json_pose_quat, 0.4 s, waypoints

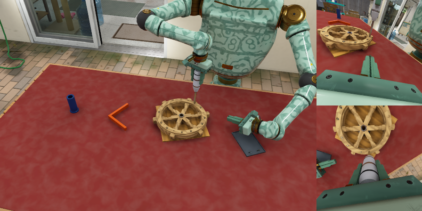R 395 -104 195, 1 0 -100, -30 -95 0, 37. L 450 93 56, -30 -92 -27, -95 31 1, 2. Base. Camera 1419 131 985, -67 -29 -68, -39 92 -1
{"right": {"position": [0.395, -0.104, 0.195], "rotation": [0.001, -0.988, 0.152, -0.004], "gripper": 0.037}, "left": {"position": [0.450, 0.093, 0.056], "rotation": [0.491, 0.470, -0.642, 0.355], "gripper": 0.002}, "base": [0.000, 0.000, 0.000]}

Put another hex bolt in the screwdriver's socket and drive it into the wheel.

{"right": {"position": [0.397, -0.096, 0.207], "gripper": 0.027}, "left": {"gripper": 0.000}}
